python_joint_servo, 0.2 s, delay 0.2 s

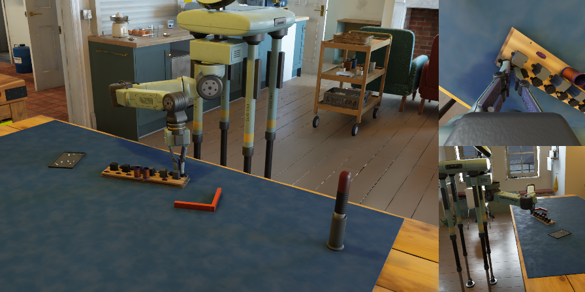R joints 51 85 -84 132 -92 93 -147, 583 109 45, 5 8 -100, 74 -67 -2, 6. Torso joints 612. Base. Camera 1723 986 707, -79 -49 -37, -53 85 2
arm.servo_j([0.889, 1.477, -1.470, 2.304, -1.607, 1.623, -2.573])
arm.gripper.move(0.006)
torso.move(0.612)
base.move(0.000, 0.000, 0.000)

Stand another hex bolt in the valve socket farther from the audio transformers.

arm.servo_j([0.893, 1.474, -1.476, 2.305, -1.613, 1.620, -2.576])
arm.gripper.move(0.004)
